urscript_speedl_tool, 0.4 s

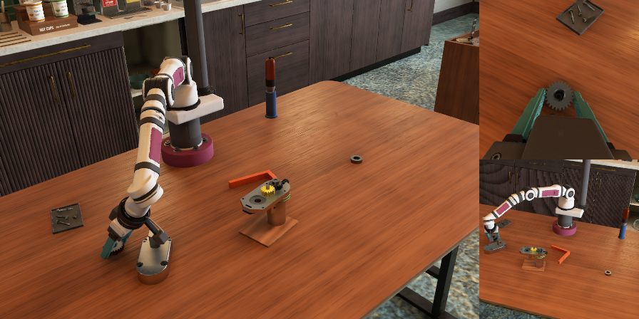R -340 716 885, -49 82 30, 52 -1 85, 49. Camera 737, -3 49 87, 100 5 0

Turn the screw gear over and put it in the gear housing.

speedl(in_tool([0.011, 0.000, -0.016, 0.00, 0.00, 0.00]), a=5)
rq_move(131)
